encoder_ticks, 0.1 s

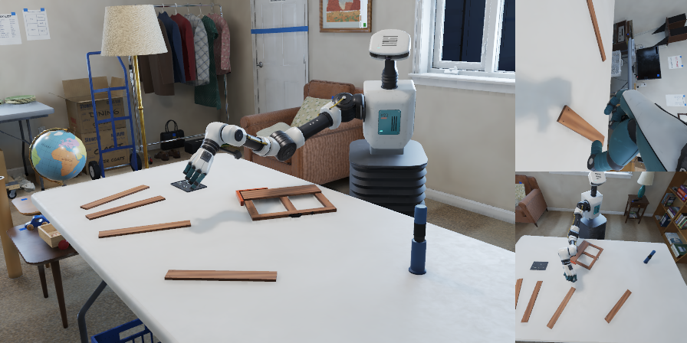R joints 62 48 57 32 -65 -51, 601 -703 126, 12 -57 -81, 98 21 0, 30, tips 16 16 107, 16 78 107, 6 43 74, -10 40 66, -21 39 60. Torso joints 190. Base. Camera 2223 -149 692, -94 -18 -29, -18 98 -4
2754,2591,2701,2407,1304,1471,30,16,16,107,16,78,107,6,43,74,-10,40,66,-21,39,60,190,0,0,2048

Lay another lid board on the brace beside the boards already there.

2753,2591,2701,2407,1304,1471,30,16,16,107,16,78,107,6,43,74,-10,40,65,-21,39,60,190,-20,-33,2075
